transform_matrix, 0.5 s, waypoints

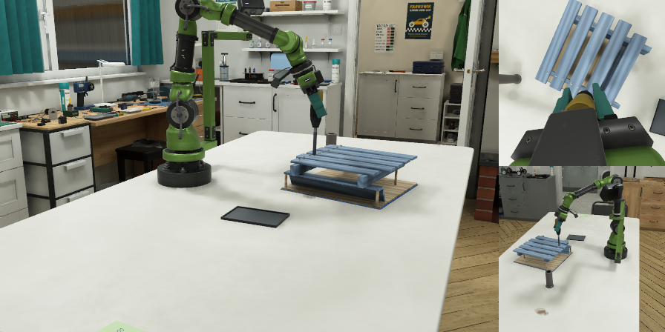R 395 139 226, 38 19 -91, 42 -91 -2, 41. Camera 847 -1303 430, -42 88 -24, 90 43 0
matrix: 0.827 0.416 0.378 0.395 0.370 -0.909 0.191 0.139 0.423 -0.018 -0.906 0.226; gripper: 0.041

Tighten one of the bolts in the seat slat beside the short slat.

matrix: 0.828 0.415 0.377 0.394 0.366 -0.909 0.198 0.134 0.425 -0.026 -0.905 0.226; gripper: 0.020
